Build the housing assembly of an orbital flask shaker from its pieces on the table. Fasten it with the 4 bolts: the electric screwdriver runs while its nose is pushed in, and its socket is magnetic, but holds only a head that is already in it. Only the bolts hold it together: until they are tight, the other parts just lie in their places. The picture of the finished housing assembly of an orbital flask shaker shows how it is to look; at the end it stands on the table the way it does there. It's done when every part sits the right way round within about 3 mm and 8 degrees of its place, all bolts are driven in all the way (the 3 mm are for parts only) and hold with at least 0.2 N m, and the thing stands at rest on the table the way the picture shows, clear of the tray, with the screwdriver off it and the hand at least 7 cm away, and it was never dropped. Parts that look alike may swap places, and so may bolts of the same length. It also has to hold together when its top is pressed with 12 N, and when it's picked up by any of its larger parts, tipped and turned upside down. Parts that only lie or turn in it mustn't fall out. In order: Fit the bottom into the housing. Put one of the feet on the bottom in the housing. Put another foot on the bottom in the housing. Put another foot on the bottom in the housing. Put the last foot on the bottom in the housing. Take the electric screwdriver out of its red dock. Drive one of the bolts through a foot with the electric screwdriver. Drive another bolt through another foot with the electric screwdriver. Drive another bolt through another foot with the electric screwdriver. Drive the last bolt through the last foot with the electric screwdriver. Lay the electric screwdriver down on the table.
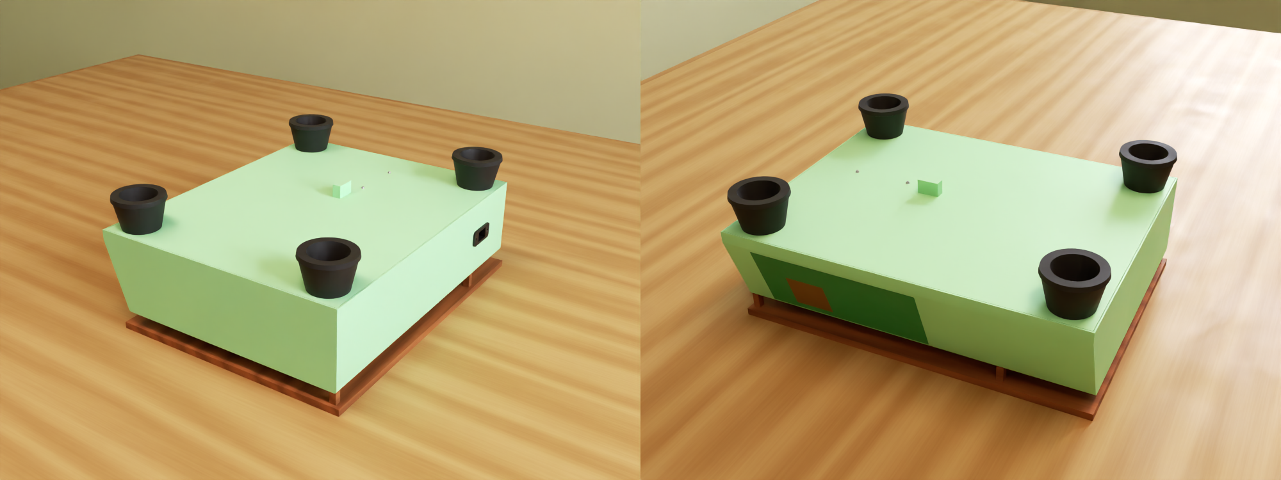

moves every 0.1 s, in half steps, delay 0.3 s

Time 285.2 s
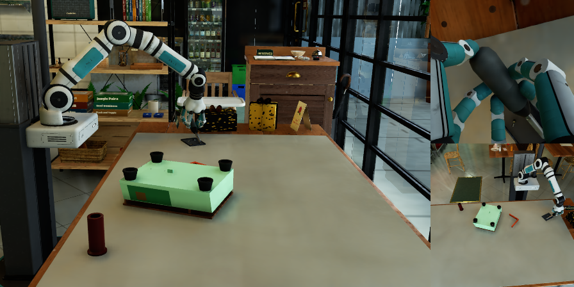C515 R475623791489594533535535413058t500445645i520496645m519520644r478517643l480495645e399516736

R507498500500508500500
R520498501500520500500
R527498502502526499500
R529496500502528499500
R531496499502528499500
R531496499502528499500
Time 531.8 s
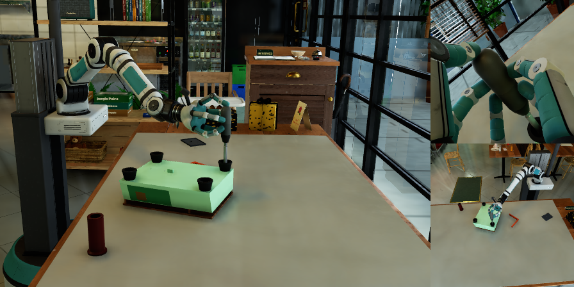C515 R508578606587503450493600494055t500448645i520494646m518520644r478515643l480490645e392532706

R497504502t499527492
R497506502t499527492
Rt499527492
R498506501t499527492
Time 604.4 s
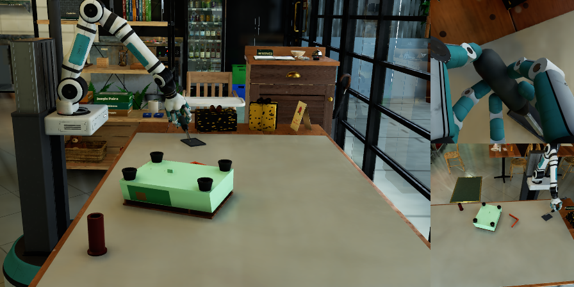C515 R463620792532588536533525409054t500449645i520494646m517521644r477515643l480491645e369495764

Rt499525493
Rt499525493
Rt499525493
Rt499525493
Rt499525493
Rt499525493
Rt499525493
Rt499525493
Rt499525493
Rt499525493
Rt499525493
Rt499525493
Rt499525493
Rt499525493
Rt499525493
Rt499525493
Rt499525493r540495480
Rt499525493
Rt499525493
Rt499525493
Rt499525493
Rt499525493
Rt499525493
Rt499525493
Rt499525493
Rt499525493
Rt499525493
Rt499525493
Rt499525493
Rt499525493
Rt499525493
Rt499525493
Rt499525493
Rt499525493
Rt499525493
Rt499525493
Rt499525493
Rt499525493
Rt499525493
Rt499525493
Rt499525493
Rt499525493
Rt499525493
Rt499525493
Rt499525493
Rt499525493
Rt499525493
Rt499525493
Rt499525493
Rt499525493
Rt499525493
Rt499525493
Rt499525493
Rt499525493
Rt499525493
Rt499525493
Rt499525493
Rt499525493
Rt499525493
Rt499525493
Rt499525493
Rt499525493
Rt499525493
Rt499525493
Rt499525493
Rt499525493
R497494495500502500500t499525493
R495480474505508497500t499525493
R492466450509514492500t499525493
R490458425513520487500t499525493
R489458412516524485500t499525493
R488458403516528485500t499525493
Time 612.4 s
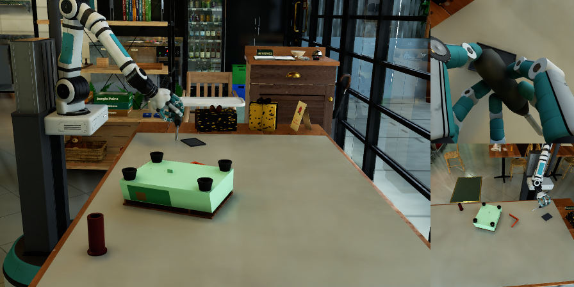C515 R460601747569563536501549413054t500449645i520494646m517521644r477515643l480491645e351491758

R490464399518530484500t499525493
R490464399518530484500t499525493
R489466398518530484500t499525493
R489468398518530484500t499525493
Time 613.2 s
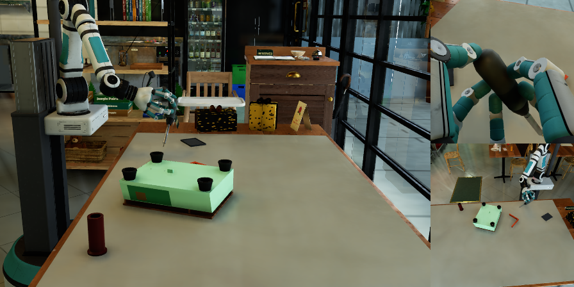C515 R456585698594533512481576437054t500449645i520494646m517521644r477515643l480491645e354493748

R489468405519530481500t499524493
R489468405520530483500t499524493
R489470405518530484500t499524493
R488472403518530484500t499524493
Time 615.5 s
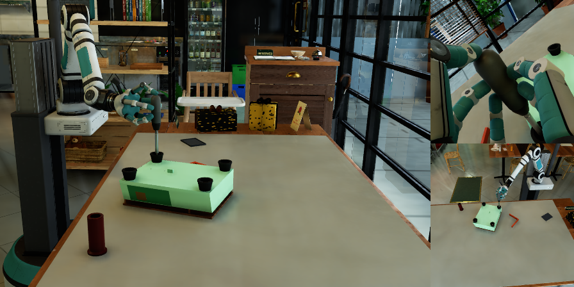C515 R450573626587504450492599494054t500449645i520494646m517521644r477515643l480491645e362502724

Rt499524493
Rt499524493
Rt499524493
Rt499524493
Rt499524493
Rt499524493
Rt499524493
Rt499524493
Rt499524493
Rt499524493
Rt499524493
Rt499524493i457497466
Rt499524493
Rt499524493
Rt499524493
Rt499524493
Rt499524493
Rt499524493
Rt499524493
Rt499524493
Rt499524493
Rt499524493
Rt499524493
Rt499524493
Rt499524493
Rt499524493
Rt499524493
Rt499524493
Rt499524493
Rt499524493
Rt499524493
Rt499524493
Rt499524493
Rt499524493
Rt499524493
Rt499524493
Rt499524493
Rt499524493
Rt499524493
Rt499524493
Rt499524493
Rt499524493
Rt499524493
Rt499524493
Rt499524493
Rt499524493
Rt499524493
Rt499524493
Rt499524493
Rt499524493
Rt499524493
Rt499524493
Rt499524493
Rt499524493
Rt499524493
Rt499524493
Rt499524493
Rt499524493
Rt499524493
Rt499524493
Rt499524493
Rt499524493
Rt499524493
Rt499524493
Rt499524493
Rt499524493
Rt499524493
Rt499524493
Rt499524493
Rt499524493
Rt499524493
Rt499524493
Rt499524493
Rt499524493
Rt499524493
Rt499524493
Rt499524493
Rt499524493
Rt499524493
Rt499524493
Rt499524493
Rt499524493
Rt499524493
Rt499524493
Rt499524493
Rt499524493
Rt499524493
Rt499524493
Rt499524493
Rt499524493
Rt499524493
Rt499524493
Rt499524493
Rt499524493
Rt499524493
Rt499524493
Rt499524493
Rt499524493
R498498501t499524493
R497502499t499524493
R499504498t499524493l543505464
R499502498t499524493
R497500499t499524493
R497500499t499524493
R498502501t499524493
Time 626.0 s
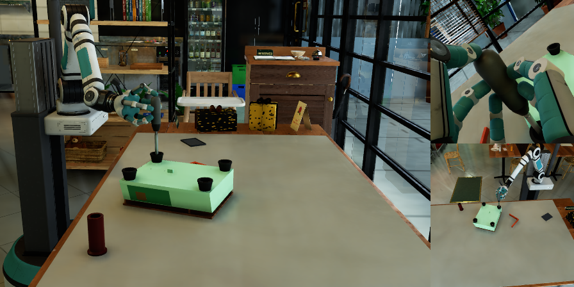C515 R450574625587504450492599494054t500449645i520494646m517521644r477515643l480491645e362502723

R498502501t499524493
R498502501t499524493
Rt499524493
R498502501t499524493
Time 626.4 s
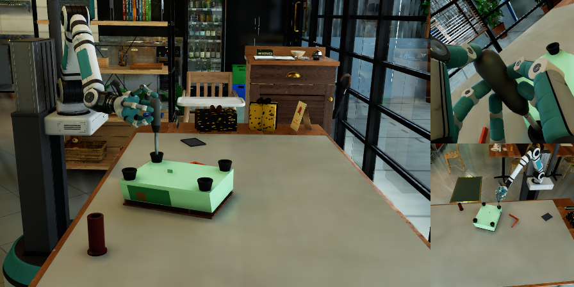C515 R450575625587504450492599493054t500449645i520494646m517521644r477515643l480491645e363503723

R499504503t499524493
R498498501t499525493
Rt499525493
Rt499524493
R499498503t499524493
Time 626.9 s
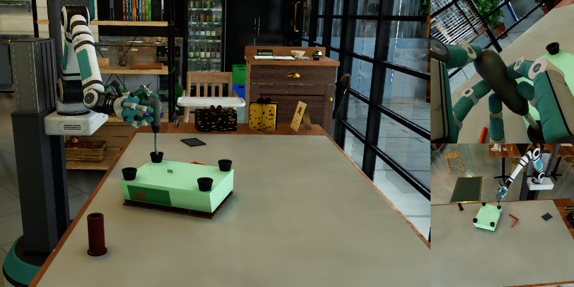C515 R450575625587503450493600493054t500449645i520494646m517521644r477515643l480491645e363503722

Rt499524493
Rt499524493
Rt499524493
Rt499524493
Rt499524493
Rt499524493
Rt499524493
Rt499524493
Rt499524493
Rt499524493
Rt499524493
Rt499524493
Rt499524493
Rt499524493
Rt499524493
Rt499524493
Rt499524493
Rt499524493
Rt499524493
Rt499524493l543504464
Rt499524493
Rt499524493
Rt499524493
Rt499524493
Rt499524493
Rt499524493
Rt499524493
Rt499524493
Rt499524493
Rt499524493
Rt499524493
Rt499524493
Rt499524493
Rt499524493
Rt499524493
Rt499524493
Rt499524493
Rt499524493
Rt499524493
Rt499524493
Rt499524493
Rt499524493
Rt499524493
Rt499524493
Rt499524493
Rt499524493
Rt499524493
Rt499524493
Rt499524493
Rt499524493
Rt499524493
R499496503t499524493
R499492503t499524493
R501490502t499524493
R501490502t499524493
R499494503t499524493
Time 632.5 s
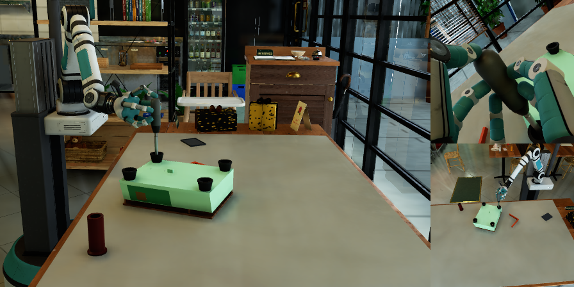C515 R450574625587504450492599494054t500449645i520494646m517521644r477515643l480491645e363503723

R499498503t499524493
R499500503t499524493
R499502503t499524493
R497502502t499524493
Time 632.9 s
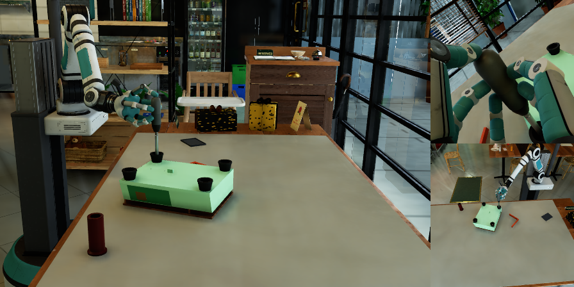C515 R451574625587504450492599494054t500449645i520494646m517521644r477515643l480491645e363502723

Rt499524493
R497502502t499524493
Rt499524493
R498504504t499524493
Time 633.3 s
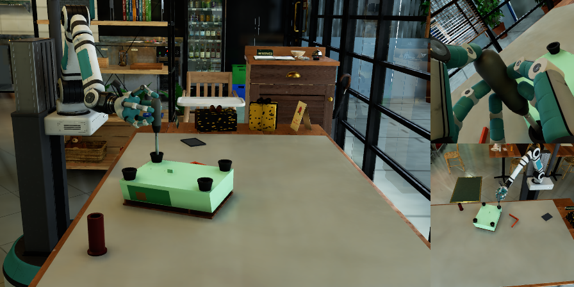C515 R450575625587503450492599493054t500449645i520494646m517521644r477515643l480491645e363503723

R498498501t499524493
R500496500t499525493
Rt499524493
Rt499524493
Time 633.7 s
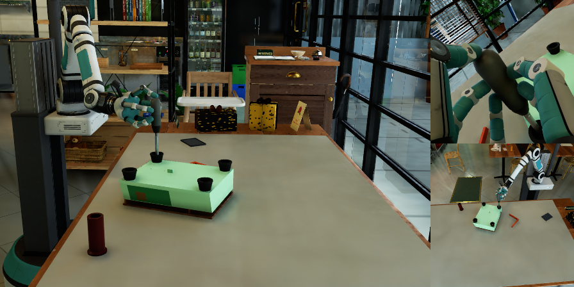C515 R450575625587503450493600493054t500449645i520494646m517521644r477515643l480491645e363503723

Rt499524493
Rt499524493
Rt499524493
Rt499524493
Rt499524493
Rt499524493
Rt499524493
Rt499524493
Rt499524493
Rt499524493
Rt499524493
Rt499524493
Rt499524493
Rt499524493
Rt499524493
Rt499524493
Rt499524493
Rt499524493
Rt499524493
Rt499524493
Rt499524493
Rt499524493l543505464
Rt499524493
Rt499524493
Rt499524493
Rt499524493
Rt499524493
Rt499524493
Rt499524493
Rt499524493
Rt499524493
Rt499524493
Rt499524493
Rt499524493
Rt499524493
Rt499524493
Rt499524493
Rt499524493
Rt499524493
Rt499524493
Rt499524493
Rt499524493
Rt499524493
Rt499524493
Rt499524493
Rt499524493
Rt499524493
Rt499524493
Rt499524493
Rt499524493
Rt499524493
Rt499524493
Rt499524493
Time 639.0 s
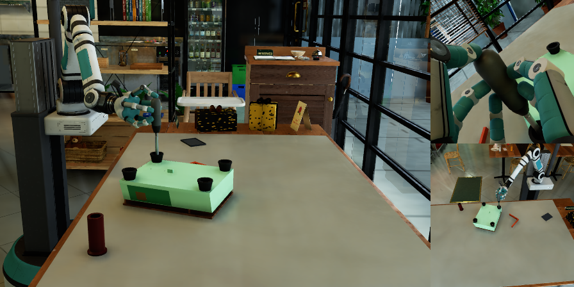C515 R450575625587504450492599494054t500449645i520494646m517521644r477515643l480491645e363503723

R498494504t499524493
R498492504t499524493
R497490502t499524493
Rt499524493
R497498499t499524493
R500502500t499524493
R498502501t499524493
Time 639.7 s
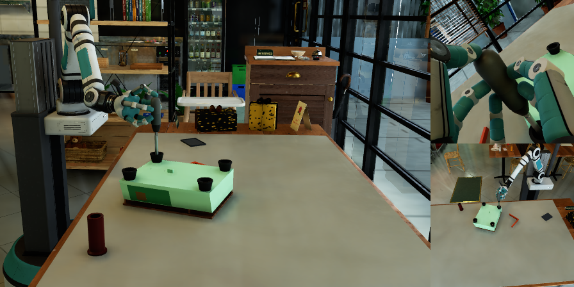C515 R450574625587504450492599494054t500449645i520494646m517521644r477515643l480491645e362502723

R498502501t499524493
R498502501t499524493
R499504503t499524493
R498504504t499524493
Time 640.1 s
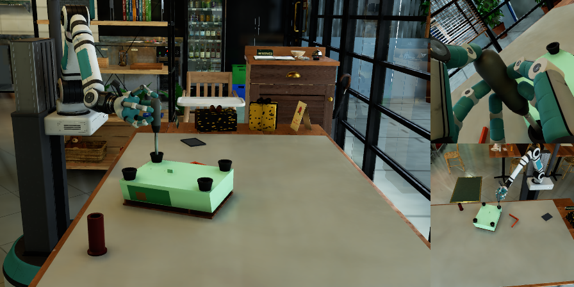C515 R450575625587503450492599493054t500449645i520494646m517521644r477515643l480491645e363503723

R500498500t499525493
Rt499525493
Rt499524493
R498498501t499524493
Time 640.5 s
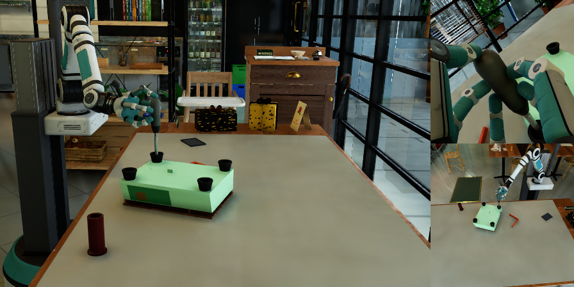C515 R450575625587503450492599493054t500449645i520494646m517521644r477515643l480491645e363503722

Rt499524493
Rt499524493
Rt499524493
Rt499524493
Rt499524493
Rt499524493
Rt499524493
Rt499524493
Rt499524493
Rt499524493
Rt499524493
Rt499524493
Rt499524493
Rt499524493
Rt499524493
Rt499524493
Rt499524493
Rt499524493
Rt499524493
Rt499524493
Rt499524493
Rt499524493
Rt499524493
Rt499524493
Rt499524493
Rt499524493
Rt499524493
Rt499524493
Rt499524493
Rt499524493
Rt499524493
Rt499524493
Rt499524493
Rt499524493
Rt499524493
Rt499524493
Rt499524493
Rt499524493
Rt499524493
Rt499524493
Rt499524493
Rt499524493
Rt499524493
Rt499524493
Rt499524493
Rt499524493
Rt499524493
Rt499524493
Rt499524493
Rt499524493
Rt499524493
R498496501t499524493
R498492501t499524493
R499490503t499524493
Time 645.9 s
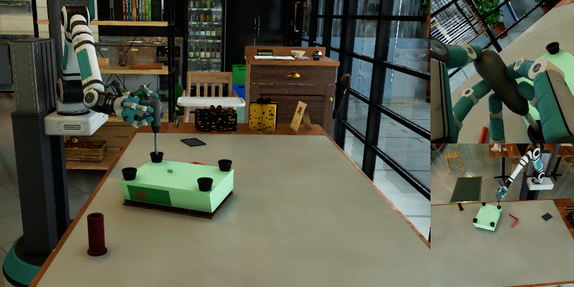C515 R450575625587504450492599494054t500449645i520494646m517521644r477515643l480491645e363503722

R500490504t499524493l543504464
R499496506t499524493
R498500504t499524493
R498502501t499524493
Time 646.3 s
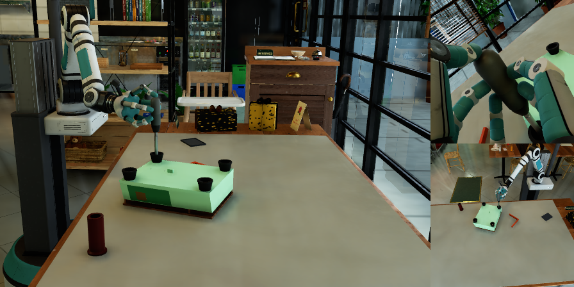C515 R450574625587504450492599494054t500449645i520494646m517521644r477515643l480491645e362502723

R498502501t499524493
R498502501t499524493
Rt499524493
R498500504t499524493
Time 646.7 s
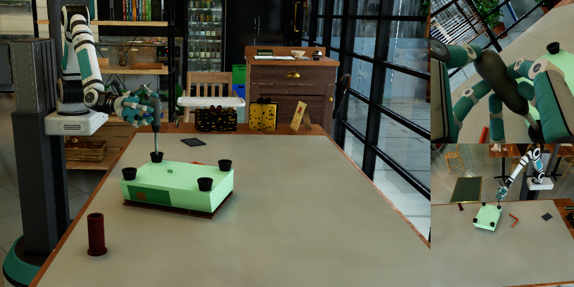C515 R450575625587504450492599494054t500449645i520494646m517521644r477515643l480491645e363503723

R499502506t499524493
R499502506t499524493
R499500503t499524493
R499500503t499524493
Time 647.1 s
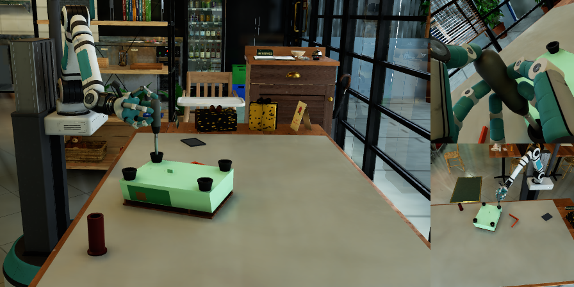C515 R450576626587504450492599494054t500449645i520494646m517521644r478515643l480491645e363503722

R499502503t499524493
R499502503t499524493
R499502503t499524493
R498502501t499524493
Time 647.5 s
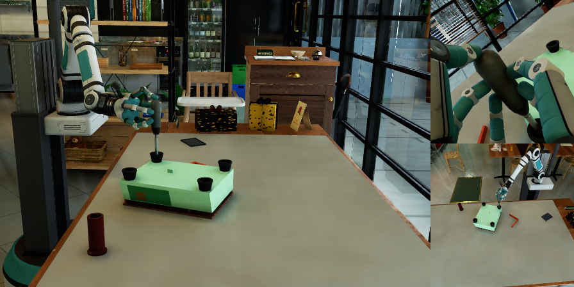C515 R450577626587504450492599493054t500449645i520494646m517521644r478515643l480491645e363503722

R498504501t499525493
R498498501t499525493
Rt499525493
Rt499524493
Rt499524493
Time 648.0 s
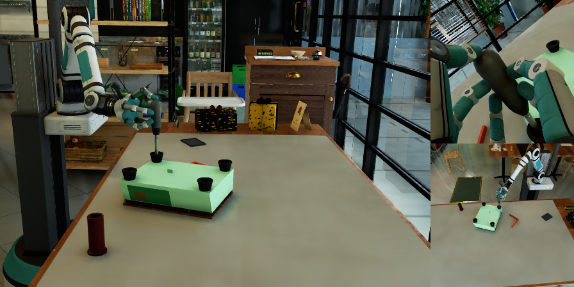C515 R450577626587503450492599493054t500449645i520494646m517521644r478515643l480491645e363503722

Rt499524493
Rt499524493
Rt499524493
Rt499524493
Rt499524493
Rt499524493
Rt499524493
Rt499524493
Rt499524493
Rt499524493
Rt499524493
Rt499524493
Rt499524493
R502498499t499524493
R505500497t499524493
R503500501t499525493
R496500505t499525493
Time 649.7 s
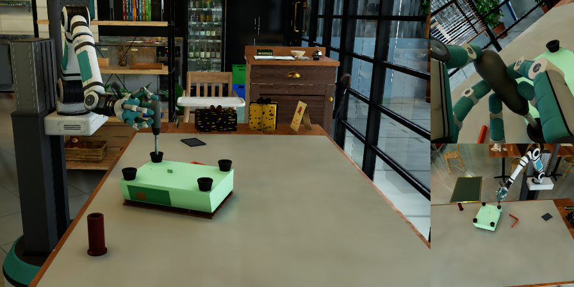C515 R450577626587504450492599493054t500449645i520494646m517521644r477515643l480491645e363503722

R491500508t499525493
R490502506t499525493
R496502500t499525493
R502502496t499525493
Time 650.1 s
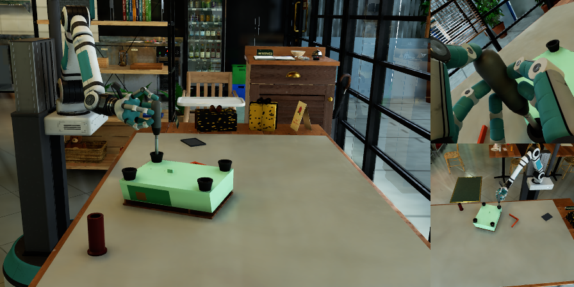C515 R450577626587503450492599493054t500449645i520494646m517521644r478515643l480491645e363503722

R506502494t499525493
R507500493t499525493
R502500496t499525493
R494498502t499525493
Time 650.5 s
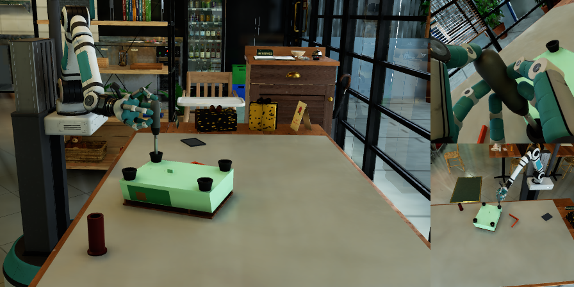C515 R450577626587503450492600494054t500449645i520494646m517521644r477514643l480491645e363503721

R489498505t499525493
R487498506t499525493
R490500506t499525493
Rt499524493
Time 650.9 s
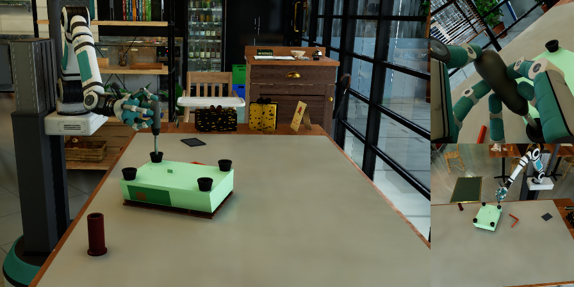C515 R449577625587503450493600494054t500449645i520494646m517521644r477515643l480491645e363503722

Rt499524493
Rt499524493
Rt499524493
Rt499524493
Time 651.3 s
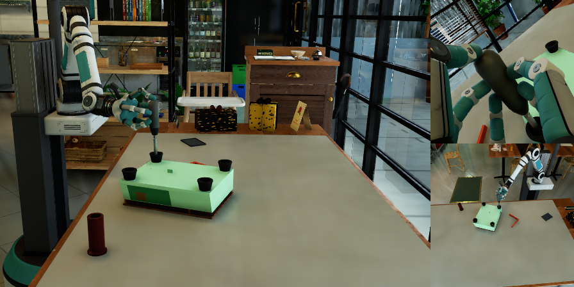C515 R449577626587502450494600493054t500450645i520494645m517521644r477515643l480491645e363503721

Rt499524493
Rt499524493
Rt499524493
Rt499524493
Rt499524493
Rt499524493
Rt499524493
Rt499524493
Rt499524493
Rt499524493
R500498500t499524493
R504498500t499524493
R510498501t499524493
R513498501t499524493
R510498501t499524493
R506498501t499525493
